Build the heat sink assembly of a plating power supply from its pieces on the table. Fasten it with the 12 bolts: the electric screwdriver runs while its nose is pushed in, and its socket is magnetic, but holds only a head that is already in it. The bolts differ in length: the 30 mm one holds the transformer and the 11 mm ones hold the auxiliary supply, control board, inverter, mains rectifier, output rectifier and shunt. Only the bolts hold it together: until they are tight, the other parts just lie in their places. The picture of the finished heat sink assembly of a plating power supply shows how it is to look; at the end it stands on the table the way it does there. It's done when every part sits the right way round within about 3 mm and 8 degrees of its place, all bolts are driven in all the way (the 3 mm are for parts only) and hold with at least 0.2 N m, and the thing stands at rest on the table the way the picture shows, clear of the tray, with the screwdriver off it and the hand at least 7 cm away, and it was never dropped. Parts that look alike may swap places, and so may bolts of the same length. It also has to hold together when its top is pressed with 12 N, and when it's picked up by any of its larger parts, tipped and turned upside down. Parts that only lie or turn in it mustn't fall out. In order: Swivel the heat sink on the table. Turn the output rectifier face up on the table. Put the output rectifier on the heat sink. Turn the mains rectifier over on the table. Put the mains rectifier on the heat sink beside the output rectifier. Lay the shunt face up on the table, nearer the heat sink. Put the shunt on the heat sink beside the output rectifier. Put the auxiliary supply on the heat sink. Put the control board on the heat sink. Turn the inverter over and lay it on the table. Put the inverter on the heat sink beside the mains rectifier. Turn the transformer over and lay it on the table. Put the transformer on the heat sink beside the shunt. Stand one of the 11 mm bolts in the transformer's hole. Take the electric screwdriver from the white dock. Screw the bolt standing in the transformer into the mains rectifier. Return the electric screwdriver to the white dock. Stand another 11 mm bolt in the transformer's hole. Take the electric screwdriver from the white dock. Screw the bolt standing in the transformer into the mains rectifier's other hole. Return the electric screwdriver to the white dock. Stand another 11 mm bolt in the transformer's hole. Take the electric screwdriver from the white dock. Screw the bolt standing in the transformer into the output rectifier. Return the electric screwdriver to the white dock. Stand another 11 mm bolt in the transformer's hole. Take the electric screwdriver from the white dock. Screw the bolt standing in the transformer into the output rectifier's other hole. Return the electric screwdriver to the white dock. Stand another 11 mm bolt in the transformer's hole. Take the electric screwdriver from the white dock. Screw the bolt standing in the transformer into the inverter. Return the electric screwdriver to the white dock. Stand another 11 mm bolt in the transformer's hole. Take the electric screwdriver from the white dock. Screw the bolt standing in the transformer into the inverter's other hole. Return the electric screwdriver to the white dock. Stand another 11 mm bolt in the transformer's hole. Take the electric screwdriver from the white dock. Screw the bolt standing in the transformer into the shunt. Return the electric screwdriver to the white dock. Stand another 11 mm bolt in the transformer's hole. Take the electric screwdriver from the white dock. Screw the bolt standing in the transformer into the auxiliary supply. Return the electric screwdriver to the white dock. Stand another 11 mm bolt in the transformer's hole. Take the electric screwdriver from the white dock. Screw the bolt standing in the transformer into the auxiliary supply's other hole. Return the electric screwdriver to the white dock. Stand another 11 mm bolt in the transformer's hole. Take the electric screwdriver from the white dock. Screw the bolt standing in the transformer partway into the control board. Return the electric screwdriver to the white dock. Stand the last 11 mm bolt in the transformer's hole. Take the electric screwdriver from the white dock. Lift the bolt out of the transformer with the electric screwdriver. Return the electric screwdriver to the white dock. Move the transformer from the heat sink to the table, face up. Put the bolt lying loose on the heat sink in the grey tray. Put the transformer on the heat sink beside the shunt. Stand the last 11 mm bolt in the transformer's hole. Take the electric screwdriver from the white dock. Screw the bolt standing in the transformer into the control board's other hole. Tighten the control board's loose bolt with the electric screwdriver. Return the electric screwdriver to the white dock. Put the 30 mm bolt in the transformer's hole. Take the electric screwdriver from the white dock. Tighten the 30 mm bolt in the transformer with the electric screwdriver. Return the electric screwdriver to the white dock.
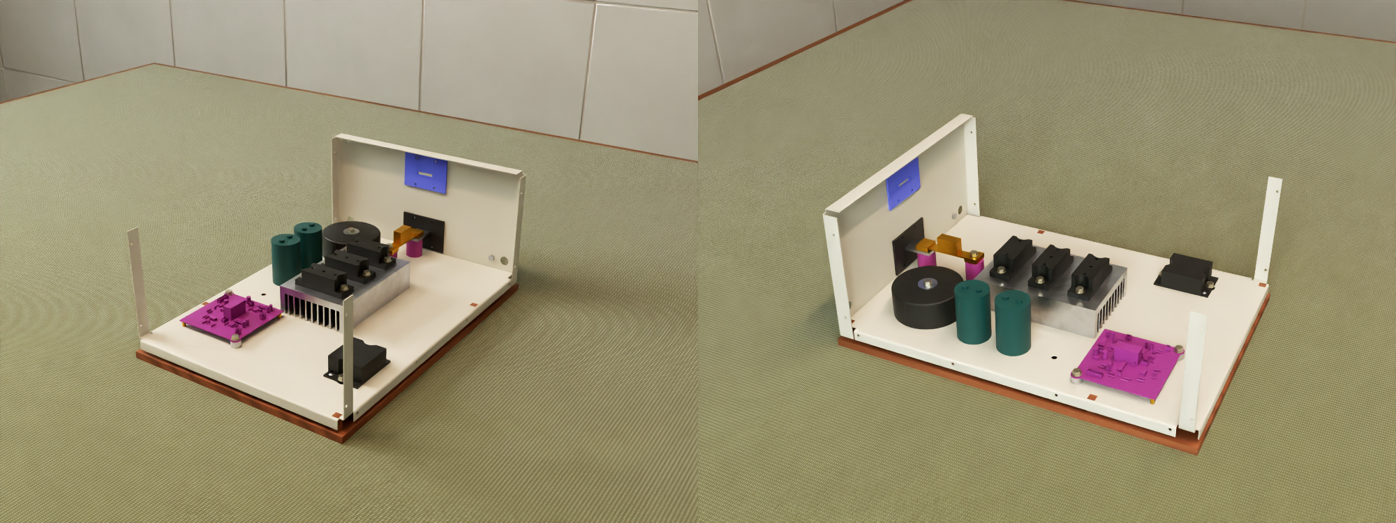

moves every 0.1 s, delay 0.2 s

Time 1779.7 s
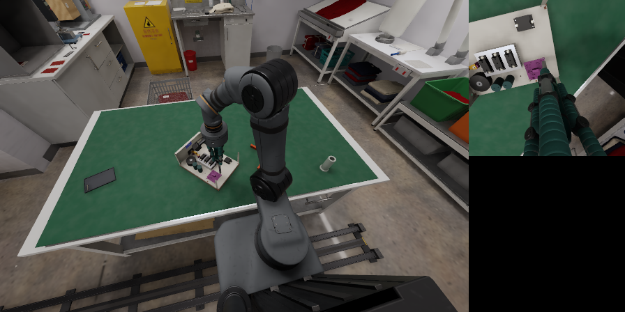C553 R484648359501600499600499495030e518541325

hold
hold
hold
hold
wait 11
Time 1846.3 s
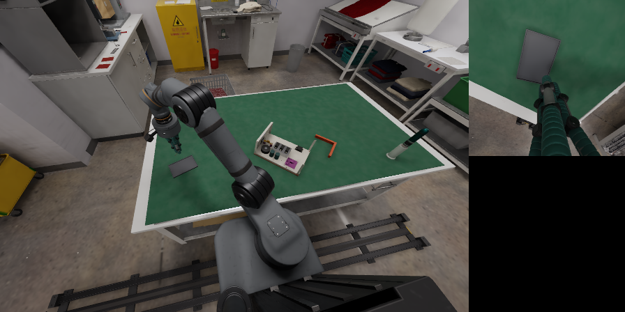C553 R432652375499600500600501503005e476561340

hold
hold
hold
B500499500
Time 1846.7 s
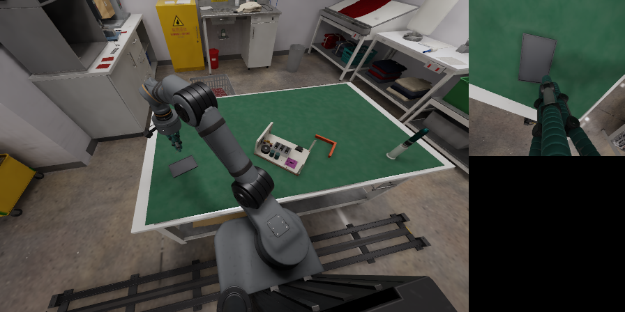C553 R434648376500600499600500494005e477560339

B500494500
B499486500
B499476500
B500467500
B499459500
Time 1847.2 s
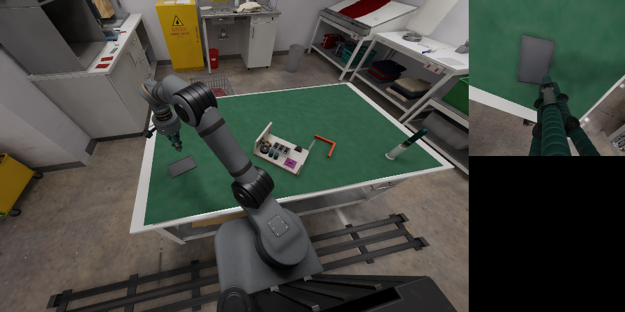C553 R434648376501600499600499494005e478560339

B498452500
B499446500
R501499500 B499441500
B498436500
